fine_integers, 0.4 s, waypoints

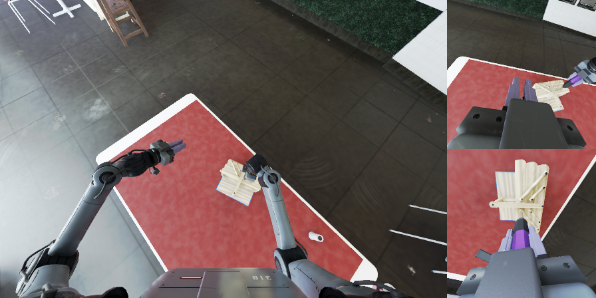R 382 -138 315, 0 0 -100, 97 -25 0, 31. L 480 190 504, 60 -60 -53, -71 -71 0, 13. Base. Head 0 69. Camera 216 0 1125, 36 0 -93, 0 -100 0
38169,-13792,31455,-24830,-19241,7,3142,48007,18992,50365,22738,-9449,12654,1317,0,0,0,-11,11997

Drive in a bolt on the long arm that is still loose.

38179,-13708,31293,-24845,-19217,6,2146,48021,18984,50371,22737,-9447,12657,1317,-11,-7,-3,8,11994
